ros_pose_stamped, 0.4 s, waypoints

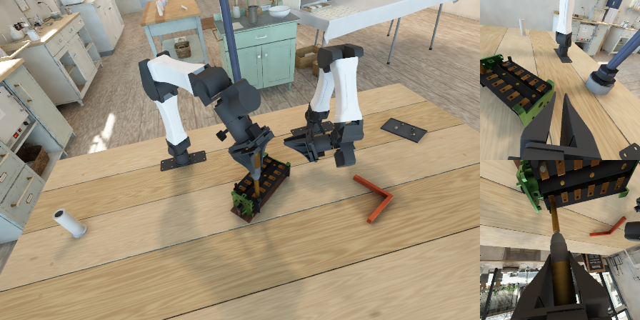R 391 -57 212, 48 37 -80, -60 80 0, 30. L 230 103 127, -34 -88 -32, -93 38 -4, 16. Camera 820 -148 682, -70 9 -70, 23 97 -11
right_pose: {position: {x: 0.3911, y: -0.0566, z: 0.2123}, orientation: {x: -0.301, y: 0.898, z: 0.102, w: 0.303}}
right_gripper: {position: 0.0297}
left_pose: {position: {x: 0.2304, y: 0.1029, z: 0.1269}, orientation: {x: 0.444, y: -0.682, z: 0.338, w: 0.473}}
left_gripper: {position: 0.0155}

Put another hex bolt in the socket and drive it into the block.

right_pose: {position: {x: 0.3910, y: -0.0566, z: 0.2121}, orientation: {x: -0.302, y: 0.898, z: 0.105, w: 0.303}}
right_gripper: {position: 0.0249}
left_pose: {position: {x: 0.2307, y: 0.1029, z: 0.1270}, orientation: {x: 0.444, y: -0.681, z: 0.339, w: 0.473}}
